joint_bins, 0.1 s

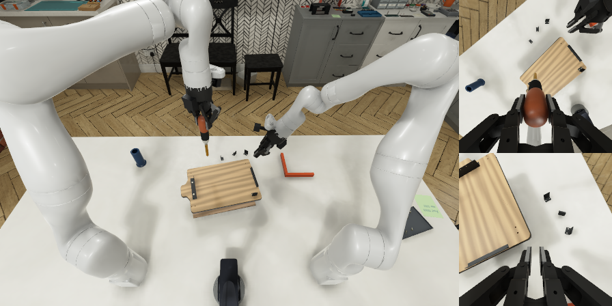R joints -15 39 -30 105 -20 38 81, 492 -133 883, -3 51 -86, 96 -22 -16, 13. L joints 25 18 -14 75 5 87 -5, 427 80 1124, 1 0 -100, -54 -84 0, 34. Camera -84 -1 1581, 63 -1 -77, -1 -100 0

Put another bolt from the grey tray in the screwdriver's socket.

145 127 141 120 135 131 109 39 119 127 130 130 127 127 139 1
